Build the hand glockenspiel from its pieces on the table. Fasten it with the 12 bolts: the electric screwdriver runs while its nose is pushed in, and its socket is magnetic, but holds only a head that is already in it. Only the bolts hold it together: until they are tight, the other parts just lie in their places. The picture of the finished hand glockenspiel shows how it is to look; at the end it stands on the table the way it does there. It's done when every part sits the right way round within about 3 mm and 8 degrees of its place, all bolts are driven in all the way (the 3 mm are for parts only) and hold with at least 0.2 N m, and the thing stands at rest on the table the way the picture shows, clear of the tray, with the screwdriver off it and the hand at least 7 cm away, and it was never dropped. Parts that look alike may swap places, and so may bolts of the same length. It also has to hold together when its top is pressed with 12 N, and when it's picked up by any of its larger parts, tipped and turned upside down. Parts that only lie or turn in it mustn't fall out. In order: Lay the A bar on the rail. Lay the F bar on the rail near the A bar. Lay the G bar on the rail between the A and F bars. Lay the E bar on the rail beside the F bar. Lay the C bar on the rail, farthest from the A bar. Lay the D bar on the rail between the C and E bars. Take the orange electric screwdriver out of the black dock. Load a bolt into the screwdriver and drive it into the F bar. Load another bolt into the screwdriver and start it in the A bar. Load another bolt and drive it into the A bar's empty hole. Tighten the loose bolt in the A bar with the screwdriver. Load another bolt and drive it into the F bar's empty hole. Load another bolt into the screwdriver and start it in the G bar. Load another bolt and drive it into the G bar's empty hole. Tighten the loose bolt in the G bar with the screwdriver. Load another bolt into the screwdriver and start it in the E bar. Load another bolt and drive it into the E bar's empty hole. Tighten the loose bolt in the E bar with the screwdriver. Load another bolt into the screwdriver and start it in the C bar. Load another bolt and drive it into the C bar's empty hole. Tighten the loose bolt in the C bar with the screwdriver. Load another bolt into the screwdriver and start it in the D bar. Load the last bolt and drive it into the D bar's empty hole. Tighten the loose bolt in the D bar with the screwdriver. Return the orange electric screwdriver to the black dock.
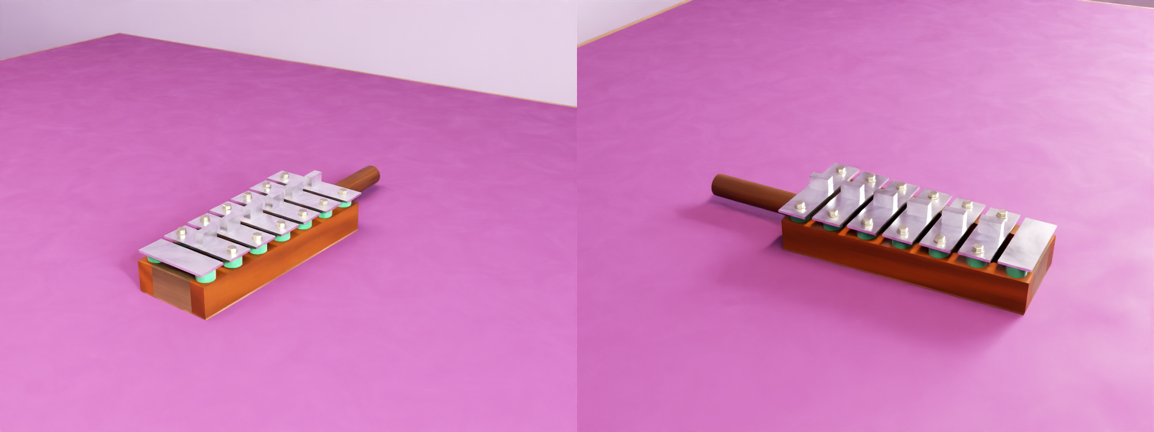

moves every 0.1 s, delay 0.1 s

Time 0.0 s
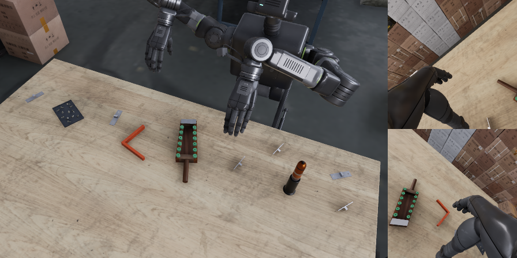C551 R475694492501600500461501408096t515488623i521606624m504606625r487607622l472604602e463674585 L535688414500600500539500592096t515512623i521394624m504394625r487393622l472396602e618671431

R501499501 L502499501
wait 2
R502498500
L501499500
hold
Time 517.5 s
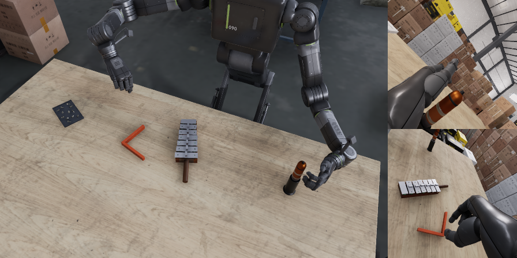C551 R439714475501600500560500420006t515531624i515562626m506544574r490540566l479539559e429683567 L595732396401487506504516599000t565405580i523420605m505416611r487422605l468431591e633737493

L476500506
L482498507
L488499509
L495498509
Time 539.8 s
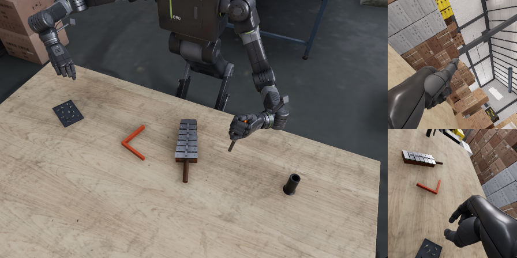C551 R379714494501600500560500420006t515531624i515562626m506544574r490540566l479539559e369682586 L531698426405476522520512597000t565405579i522461573m505465568r489465568l470450576e583735514

hold
hold
hold
hold
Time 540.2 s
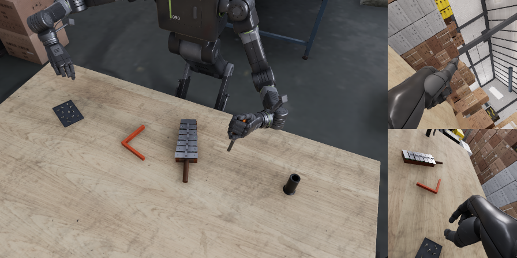C551 R379714494501600500560499420006t515531624i515562626m506544574r490540566l479539559e369682586 L530698426405476522520512597000t565405579i522461573m505465568r489465568l470450576e583735514

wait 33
L500498501
R500498501
Re499506498 Le503507498
Re498512497 L501498500e505513496
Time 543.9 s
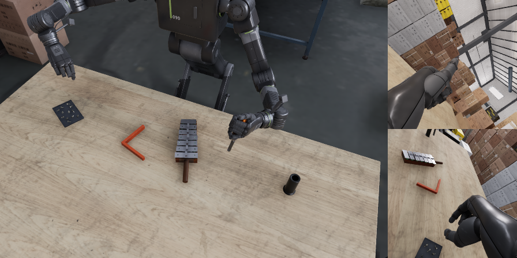C551 R379714494501600500560500420006t515531624i515562626m506544574r490540566l479539559e369683586 L530698426405476522520512597000t565405579i522461573m505465568r489465568l470450576e583735514

Re497515496 Le507516495
Re497513496 Le507514495
R501498500 L500498501e506512496
R501499500 L500499501
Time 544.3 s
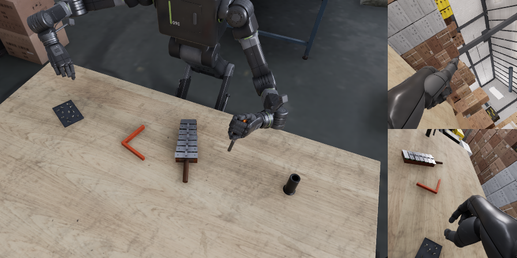C551 R379714494501600500560500420006t515531624i515562626m506544574r490540566l479539559e368689584 L530698426405476522520512597000t565405579i522461573m505465568r489465568l470450576e585742512

Le503505498
hold
hold
hold
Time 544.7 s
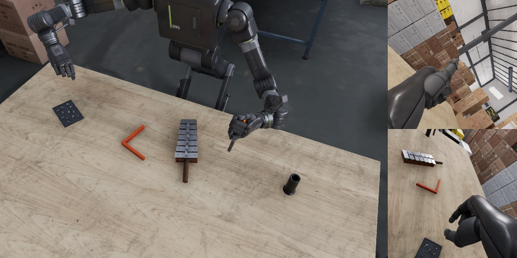C551 R379714494501600500560500420006t515531624i515562626m506544574r490540566l479539559e367690584 L530698426405476522520512597000t565405579i522461573m505465568r489465568l470450576e586743511

R500500501
hold
hold
hold
